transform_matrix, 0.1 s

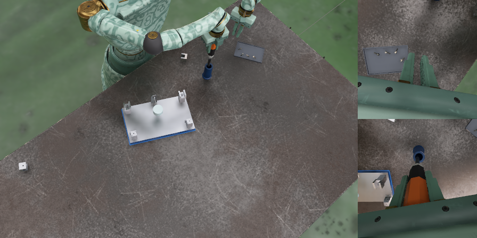R 456 134 239, 1 -1 -100, 22 98 -1, 30. L 427 334 154, 9 -30 -95, -95 -31 1, 13. Base. Camera 1129 -754 1795, -29 31 -90, 65 76 6
right matrix: -0.975 0.221 0.006 0.456 0.221 0.975 -0.009 0.134 -0.008 -0.008 -1.000 0.239; gripper: 0.030
left matrix: 0.295 -0.951 0.092 0.427 -0.903 -0.309 -0.298 0.334 0.312 0.005 -0.950 0.154; gripper: 0.013
base: 0.000 0.000 0.000

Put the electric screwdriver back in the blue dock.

right matrix: -0.975 0.220 0.005 0.456 0.220 0.975 -0.007 0.136 -0.006 -0.005 -1.000 0.208; gripper: 0.001
left matrix: 0.295 -0.951 0.092 0.427 -0.903 -0.309 -0.298 0.334 0.311 0.005 -0.950 0.154
